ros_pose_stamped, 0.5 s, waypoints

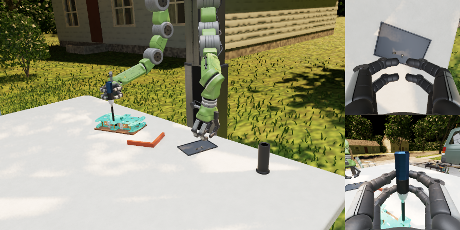R 574 -12 195, 60 80 1, 80 -60 0, 21, tips 19 -18 145, 18 18 145, -18 18 145, -18 -18 144. L 435 475 57, 1 -16 -99, -100 -4 0, 13, tips 18 14 131, 18 -15 131, -18 -14 131, -18 14 131. Base. Camera 1262 1208 550, -63 -70 -33, -73 68 -5
right_pose: {position: {x: 0.5739, y: -0.0118, z: 0.1945}, orientation: {x: -0.627, y: -0.315, z: -0.638, w: 0.317}}
right_gripper: {position: 0.0206}
right_thumb: {thumb_x: 0.0189, thumb_y: -0.0182, thumb_z: 0.1449}
right_index: {index_x: 0.0184, index_y: 0.0185, index_z: 0.1446}
right_middle: {middle_x: -0.0184, middle_y: 0.0184, middle_z: 0.1446}
right_ring: {ring_x: -0.0184, ring_y: -0.0183, ring_z: 0.1444}
left_pose: {position: {x: 0.4351, y: 0.4755, z: 0.0570}, orientation: {x: 0.719, y: -0.690, z: 0.056, w: 0.054}}
left_gripper: {position: 0.0129}
left_thumb: {thumb_x: 0.0185, thumb_y: 0.0144, thumb_z: 0.1305}
left_index: {index_x: 0.0184, index_y: -0.0145, index_z: 0.1308}
left_middle: {middle_x: -0.0184, middle_y: -0.0143, middle_z: 0.1306}
left_ring: {ring_x: -0.0184, ring_y: 0.0140, ring_z: 0.1305}
base: {forward: 0.0000, left: 0.0000, turn_left: 0.000}

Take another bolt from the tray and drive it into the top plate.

right_pose: {position: {x: 0.5732, y: -0.0113, z: 0.1907}, orientation: {x: -0.627, y: -0.315, z: -0.638, w: 0.317}}
right_gripper: {position: 0.0058}
right_thumb: {thumb_x: 0.0185, thumb_y: 0.0067, thumb_z: 0.1321}
right_index: {index_x: 0.0174, index_y: -0.0165, index_z: 0.1246}
right_middle: {middle_x: -0.0184, middle_y: -0.0167, middle_z: 0.1255}
right_ring: {ring_x: -0.0194, ring_y: 0.0177, ring_z: 0.1234}
left_pose: {position: {x: 0.4349, y: 0.4754, z: 0.0571}, orientation: {x: 0.719, y: -0.690, z: 0.056, w: 0.054}}
left_thumb: {thumb_x: 0.0184, thumb_y: 0.0148, thumb_z: 0.1308}
left_index: {index_x: 0.0184, index_y: -0.0138, index_z: 0.1302}
left_middle: {middle_x: -0.0184, middle_y: -0.0139, middle_z: 0.1299}
left_ring: {ring_x: -0.0184, ring_y: 0.0137, ring_z: 0.1299}
base: {forward: -0.0001, left: -0.0001, turn_left: 0.000}
